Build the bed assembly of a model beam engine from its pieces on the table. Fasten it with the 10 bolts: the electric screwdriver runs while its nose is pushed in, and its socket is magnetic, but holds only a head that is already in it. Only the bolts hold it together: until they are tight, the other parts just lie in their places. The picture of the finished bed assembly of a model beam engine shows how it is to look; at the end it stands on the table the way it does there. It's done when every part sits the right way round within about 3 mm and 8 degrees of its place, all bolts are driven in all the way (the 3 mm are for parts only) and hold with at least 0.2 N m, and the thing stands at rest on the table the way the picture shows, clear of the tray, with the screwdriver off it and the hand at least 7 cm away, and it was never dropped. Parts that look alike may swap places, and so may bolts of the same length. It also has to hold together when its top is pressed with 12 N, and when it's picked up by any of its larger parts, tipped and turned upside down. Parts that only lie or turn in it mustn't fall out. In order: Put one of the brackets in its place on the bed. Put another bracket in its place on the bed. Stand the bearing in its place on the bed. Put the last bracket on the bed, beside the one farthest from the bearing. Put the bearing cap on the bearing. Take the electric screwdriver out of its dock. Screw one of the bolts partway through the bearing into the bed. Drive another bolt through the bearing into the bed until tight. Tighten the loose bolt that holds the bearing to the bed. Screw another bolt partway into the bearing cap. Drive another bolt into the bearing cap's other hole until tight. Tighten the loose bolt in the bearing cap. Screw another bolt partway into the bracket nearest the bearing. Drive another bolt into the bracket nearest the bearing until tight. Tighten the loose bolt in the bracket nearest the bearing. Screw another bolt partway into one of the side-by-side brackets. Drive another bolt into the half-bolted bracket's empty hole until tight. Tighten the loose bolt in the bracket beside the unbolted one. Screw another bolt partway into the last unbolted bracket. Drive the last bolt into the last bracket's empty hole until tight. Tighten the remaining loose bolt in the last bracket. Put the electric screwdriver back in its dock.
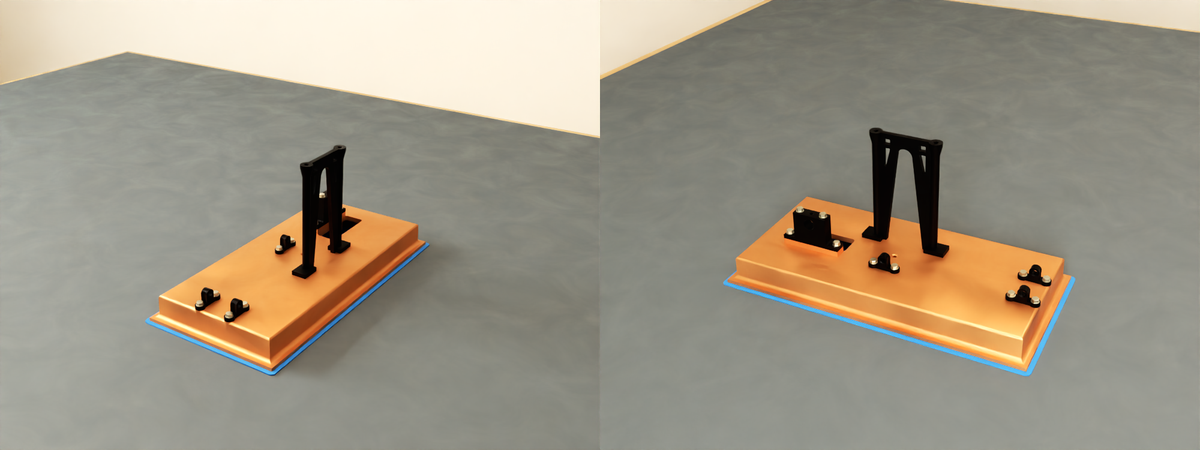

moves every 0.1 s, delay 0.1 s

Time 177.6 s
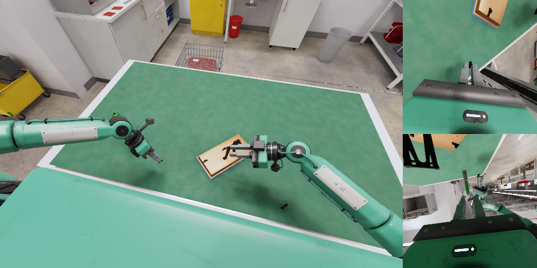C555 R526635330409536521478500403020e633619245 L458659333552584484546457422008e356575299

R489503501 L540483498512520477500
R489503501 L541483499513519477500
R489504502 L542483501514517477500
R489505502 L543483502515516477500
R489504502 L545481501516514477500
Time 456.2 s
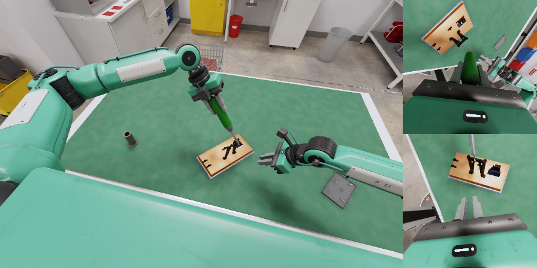C555 R563649326452583527554503584015e656575250 L521610360544587477588453489033e412569346

R552513489492515495494 L547503520509487525500e584468519
R550512489491516495500 L545510517511486523500
R552512489491517494500 L539518513511486521500
R553511490491517494500 L530526508510488516500
R553511490490518493500 L519527503507492510500
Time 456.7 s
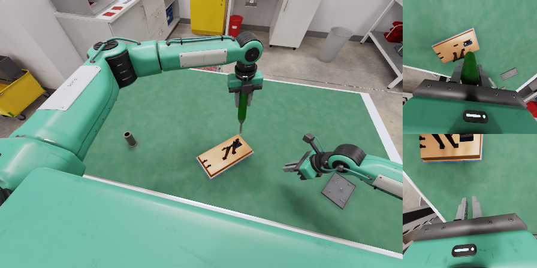C555 R588656322466590526574509567012e659571239 L541615370510599496599491506033e445559352

R550513489490518493500e503492490 L507523499
R549514488490518494503 L499514498501499501500
R550513488491517494500 L497506498
R553514487491517494495
R555515488491517494500 L500498498
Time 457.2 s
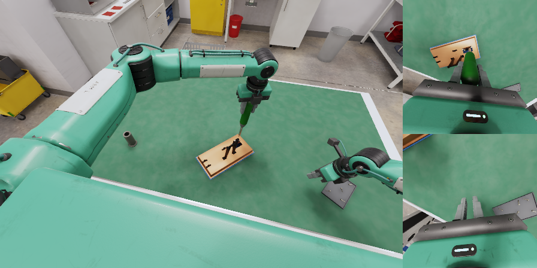C555 R618663316485597516593509536014e661567230 L547625370500600502599499513033e455562350

R554514489492516494500
R552513488492515494500
R548512488493513495500
R546514489494512496500e499501506
R543518490495511496503
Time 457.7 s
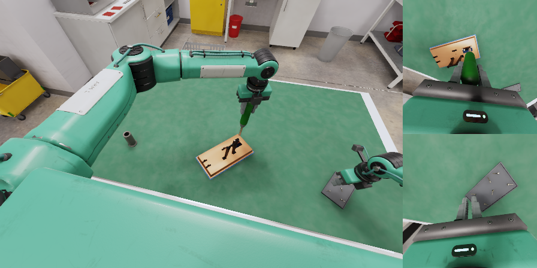C555 R646671310496600505600503509010e661567229 L546625370500600502599500513033e455562350

R536522492496508497503
R523523493497505498496
R510520497
R501513499
R498505499
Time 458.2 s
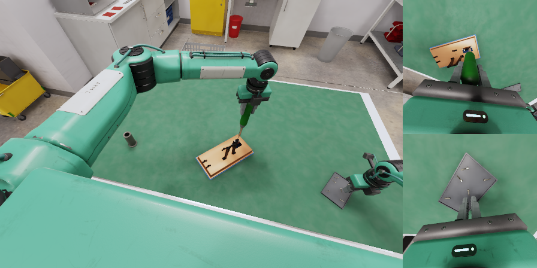C555 R659683308500600500600500498008e659572233 L546626370500600502599500513033e455562350

hold
hold
hold
hold
hold
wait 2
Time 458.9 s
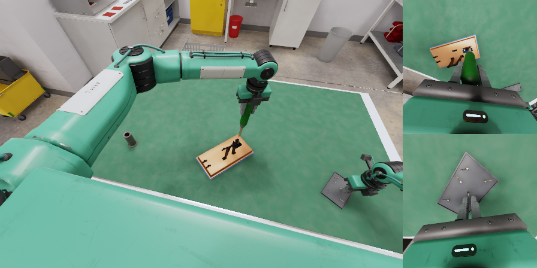C555 R659684308500600500600500498008e659572233 L546626370500600502599500513033e455562350

hold
hold
hold
hold
hold
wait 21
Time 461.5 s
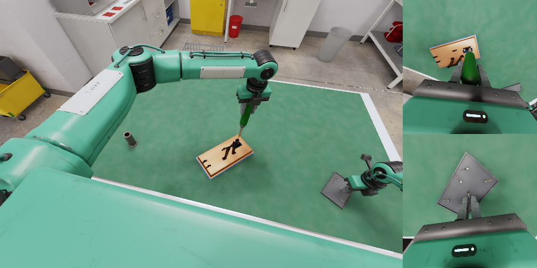C555 R659684308500600500600500498008e659572233 L546626370500600502599500513033e455562350

hold
hold
hold
hold
hold
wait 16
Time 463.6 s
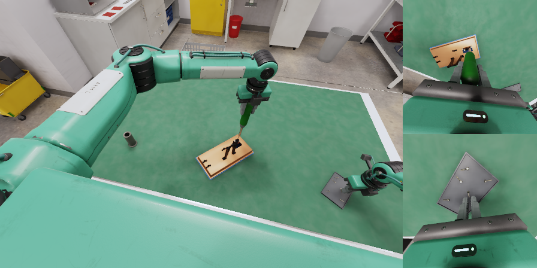C555 R659684308500600500600500498008e659572233 L546626370500600502599500513033e455562350

hold
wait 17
R498500500500501500500
R498502501501502500500
R498503501501503500500
R498502501500503499500
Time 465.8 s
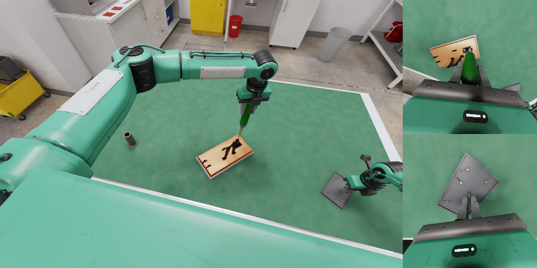C555 R659685308500600501600500496008e659572234 L546626370500600502599500513033e455562350

R499502501500503499500
R499502501500503500500
R499502500
R499502500
R499502499
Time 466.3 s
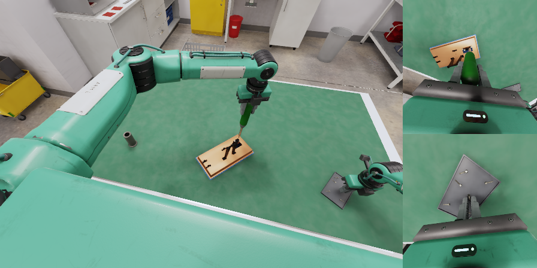C555 R659687309500600500600500492008e659573235 L546626370500600502599500513033e455562350

R499502499
R499501499
R499501500
hold
hold
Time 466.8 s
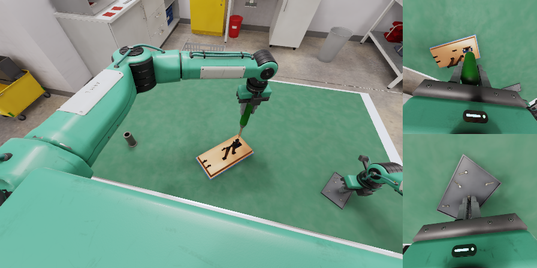C555 R659689309500600500600500492008e659574236 L546626370500600502599500513033e455562350

R499499499
R498500498
hold
R499500499
hold
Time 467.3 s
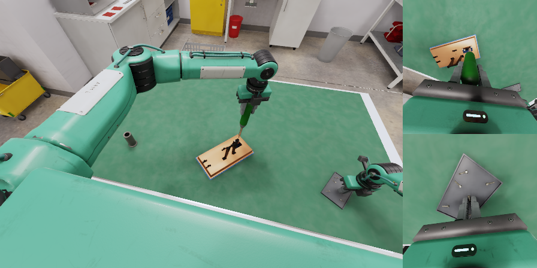C555 R659689309500600500600500492008e659574236 L546626370500600502599500513033e455562350

R499498499
hold
hold
R499499500
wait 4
R500499499500500500492
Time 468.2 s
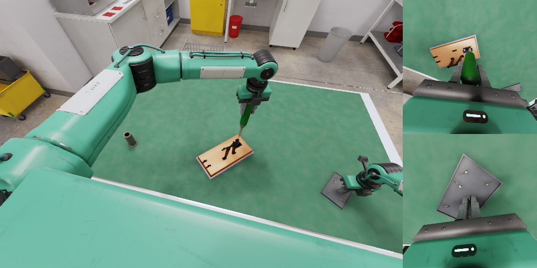C555 R659689309500600500600500492008e659574236 L546626370500600502599500513033e455562350

hold
hold
hold
hold
hold
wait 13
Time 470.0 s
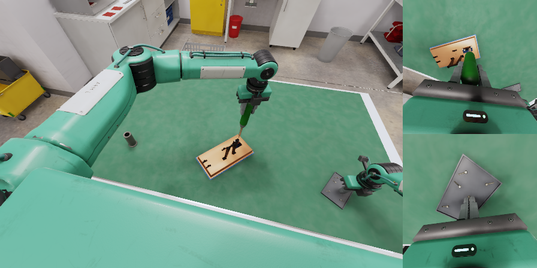C555 R659689309500600500600500492002e659574236 L547626370500600502599500513033e455562350

hold
hold
hold
hold
hold
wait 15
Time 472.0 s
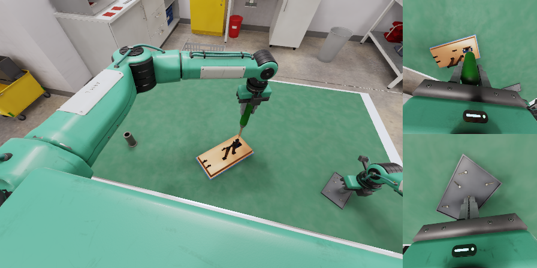C555 R659689309500600500600500492002e659574236 L547626370500600502599500513033e455562350

hold
hold
hold
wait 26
L498498498
L498499497
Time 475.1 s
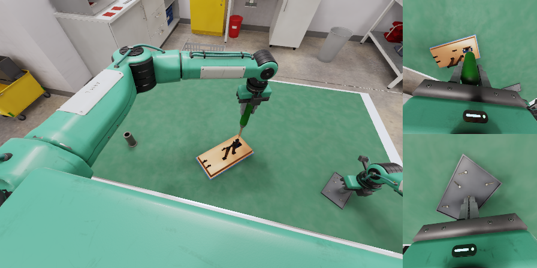C555 R659689309500600500600500492002e659574236 L546626370500600502599500513033e455562350

L498500497
L499501497499500501500
L498501498
L498501497500500500500
L498500498
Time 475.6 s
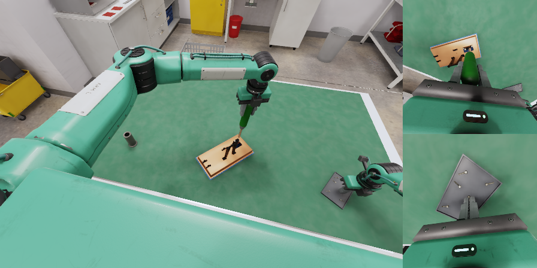C555 R659689309500600500600500492002e659574236 L546627369499600502599500513033e455563350

L499500499
hold
hold
L499498499
L498499499
hold
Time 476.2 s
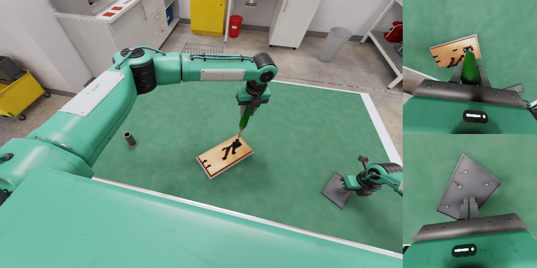C555 R659689309500600500600500492002e659574236 L546628369500600502599500513033e455564350

L498499499
L499499499
L499500499
hold
L499499499
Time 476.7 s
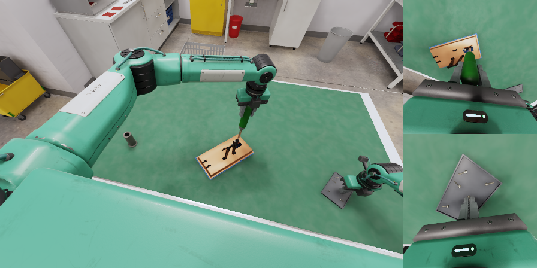C555 R659689309500600500600500492002e659574236 L546629369499600502599500513033e455564350

L499499499
L499500499
hold
L499499499
hold
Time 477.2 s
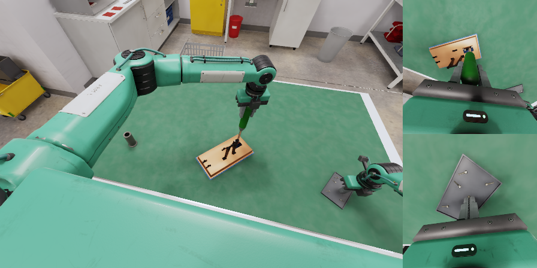C555 R659689309500600500600500492002e659574236 L546630369499600502599500513033e455565350

L499499499
hold
L498499499
L498499499
L499500499
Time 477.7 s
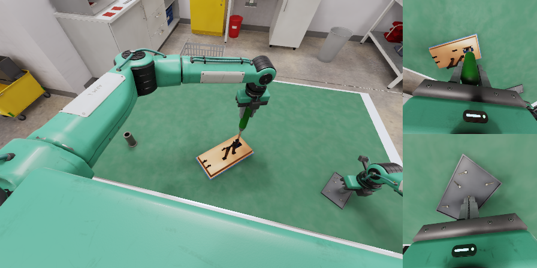C555 R659689309500600500600500492002e659574236 L546630369500600502599500513033e455565350

hold
L499498498
L499498498
L499499499
hold
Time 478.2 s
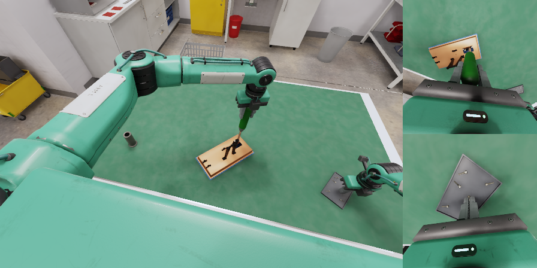C555 R659689309500600500600500492002e659574236 L546631369499600502599501513033e455565350

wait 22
L499500499
L499501499
L499503499
L498504499
hold
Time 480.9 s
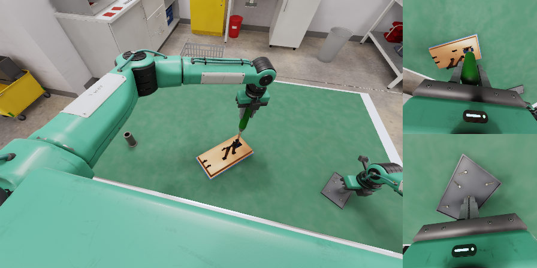C555 R659689309500600500600500492002e659575236 L546631370499600502599501513033e456566350

hold
hold
hold
L499502499
hold
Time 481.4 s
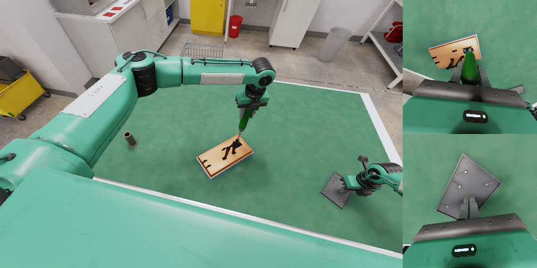C555 R659689309500600500600500492002e659575236 L546632370499600502599500513033e455566350

hold
hold
hold
L498502500
hold
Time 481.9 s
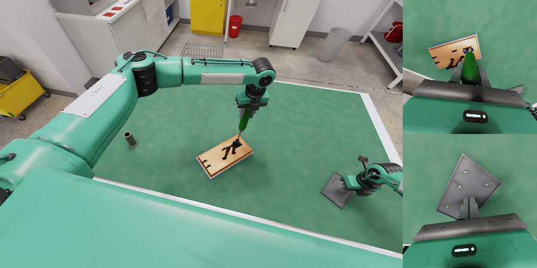C555 R659689309500600500600500492002e659575236 L546632370499600502599501513033e456566350

hold
L499502499
L499503499
hold
hold
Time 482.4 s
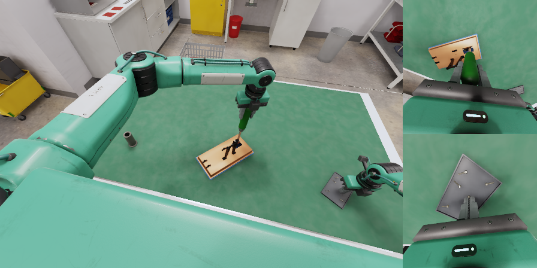C555 R659689309500600500600500492002e659575236 L546632370499600502599501513033e456566350

hold
hold
L499502499
hold
hold
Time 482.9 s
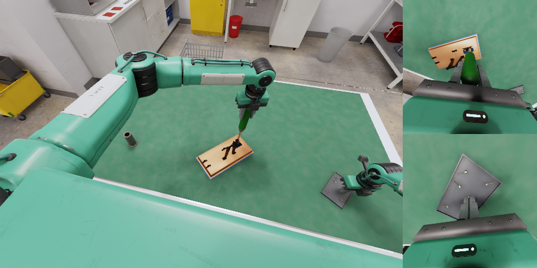C555 R659689309500600500600500492002e659575236 L546632370499600502599501513033e456566350

hold
L498503499
hold
hold
hold
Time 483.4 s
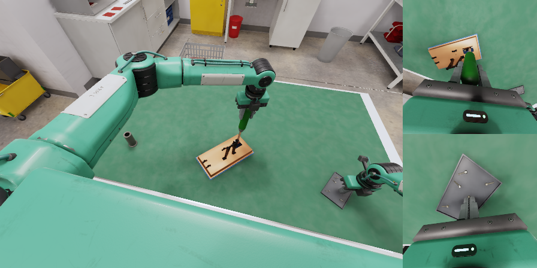C555 R659689309500600500600500492002e659575236 L546632370499600502599500513033e456566350

L499503499
hold
hold
hold
hold
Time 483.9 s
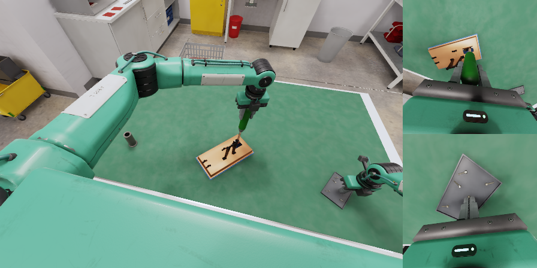C555 R659689309500600500600500492002e659575236 L546632370499600502599501513033e456566350

L498503499
hold
hold
hold
hold
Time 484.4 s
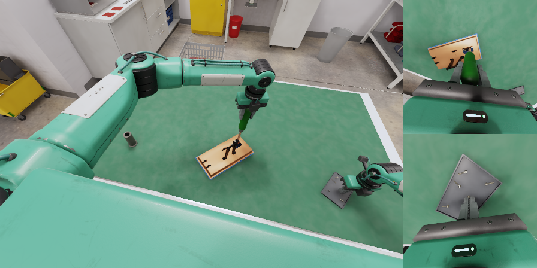C555 R659689309500600500600500492002e659575236 L546633370499600502599500513033e456567350

hold
hold
hold
L499503500
hold
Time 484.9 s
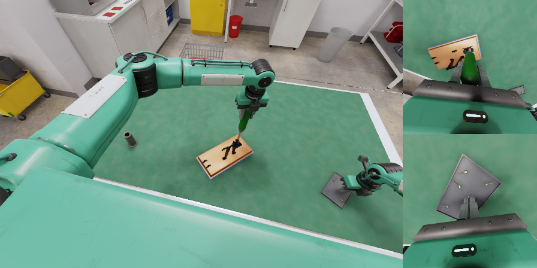C555 R659689309500600500600500492002e659575236 L546633370499600502599500513033e456567350

L498502499
hold
L498502499
hold
L499503499
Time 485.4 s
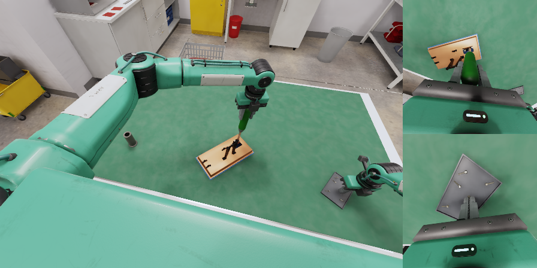C555 R659689309500600500600500492002e659575236 L546633370499600502599500513033e456567350

hold
L499503499
L498503499
hold
hold
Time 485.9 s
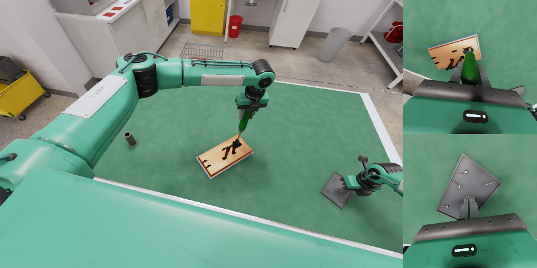C555 R659689309500600500600500492002e659575237 L546633370499600502599500513033e456567350

hold
hold
hold
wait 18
L498500499
L499495499
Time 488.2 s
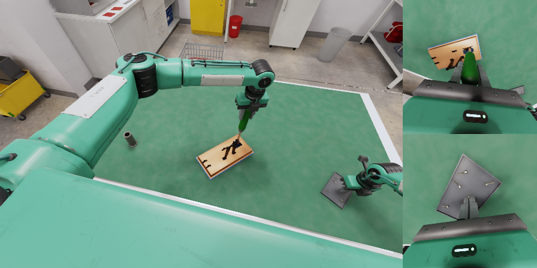C555 R659689309500600500600500492002e659575237 L546633370499600502599500513033e455567350

L497491499
L495488497
L491487495
L488493492
L488497493e491497501
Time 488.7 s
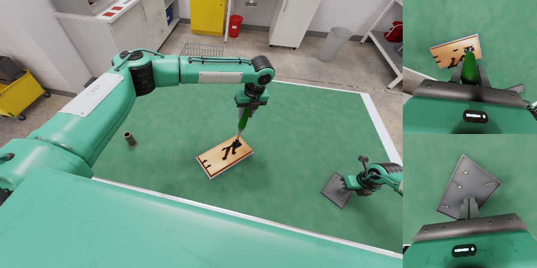C555 R659689309500600500600500492002e658574236 L544629368500600502599500513033e452565350

L491498495
L495498497
hold
hold
hold
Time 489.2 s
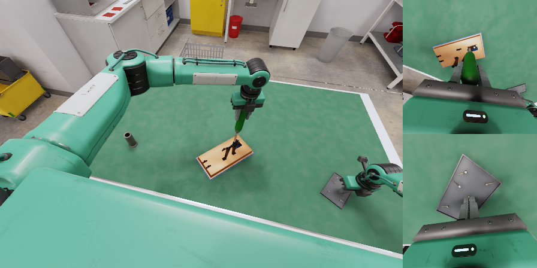C555 R659690309500600500600500492002e658575236 L541630367500600502599500513033e450565351

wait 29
L499499499
hold
L498500499
hold
L498500498
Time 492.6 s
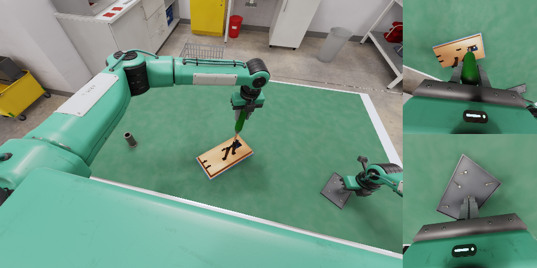C555 R659690309500600500600500492002e658575236 L541631367500600502599500513033e449566351

L499500498
L499501499
L499501499
L498501499
L498501499
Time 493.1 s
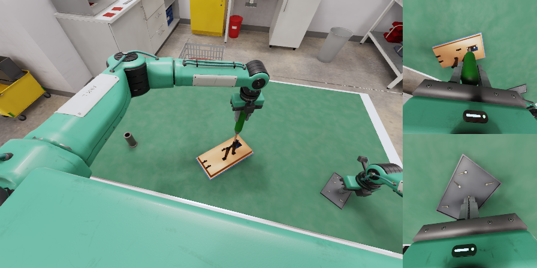C555 R659690309500600500600500492002e658575236 L541632366500600502599500512033e449567351

L498500498
L499501498
L500501499
hold
hold
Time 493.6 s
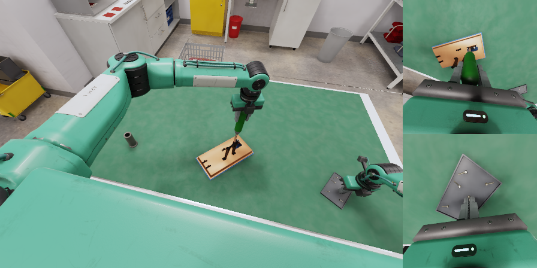C555 R659690309500600500600500492002e658575237 L542633366499600502599500512033e450567351

hold
L498501499
hold
hold
hold
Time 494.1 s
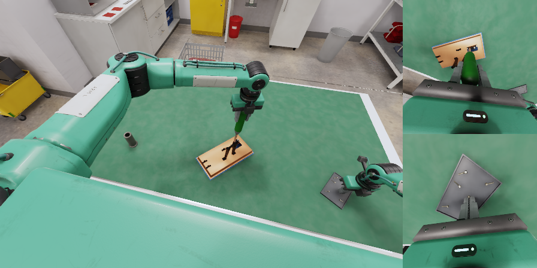C555 R659690309500600500600500492002e658575237 L541633366500600502599500512033e450567351

L499501498
hold
L498502498
L498502499
hold
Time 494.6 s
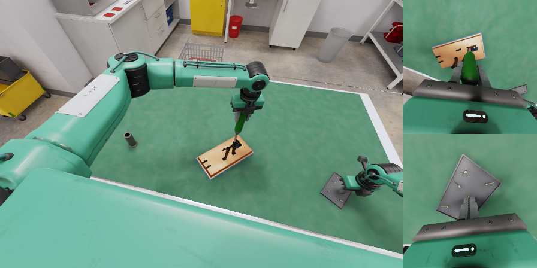C555 R659690309500600500600500492002e658575237 L541633366500600502599500513033e450567351

hold
L498502499
L498503499
hold
L499502499
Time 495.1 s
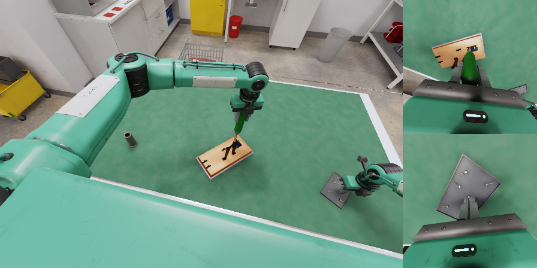C555 R659690309500600500600500492002e658575237 L541633366500600502599500513033e450567351

L499502499
hold
L498503499
hold
L499503499
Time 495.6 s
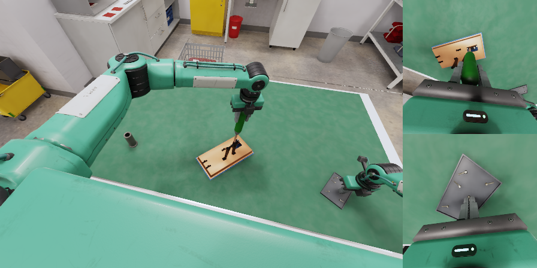C555 R659690309500600500600500492002e658575237 L541633366500600502599500513033e450567351

hold
hold
hold
hold
hold
